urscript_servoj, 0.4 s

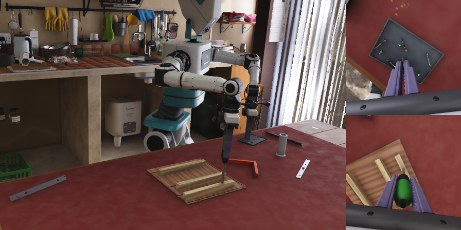R joints 85 83 -84 71 -92 92 -29, 395 -629 158, -1 -2 -100, 30 -95 2, 30. L joints 86 10 -111 91 -94 69 99, 410 0 15, 0 0 -100, 29 -96 0, 6. Torso joints 347. Base. Camera 589 -1949 702, -29 91 -29, 95 31 5
servoj([1.4895, 1.4456, -1.4581, 1.2456, -1.6066, 1.6043, -0.5056]) # right
rq_move(195) # right
servoj([1.5026, 0.1720, -1.9295, 1.5876, -1.6356, 1.1986, 1.7360]) # left
rq_move(243) # left
set_torso([0.347])
set_base([0.000, 0.000, 0.0000])

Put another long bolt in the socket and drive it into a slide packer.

servoj([1.4793, 1.4427, -1.4657, 1.2393, -1.6032, 1.5916, -0.5084]) # right
rq_move(255) # right
servoj([1.4989, 0.1682, -1.9305, 1.5797, -1.6367, 1.1966, 1.7330]) # left
rq_move(249) # left
set_base([0.000, 0.000, 0.0001])
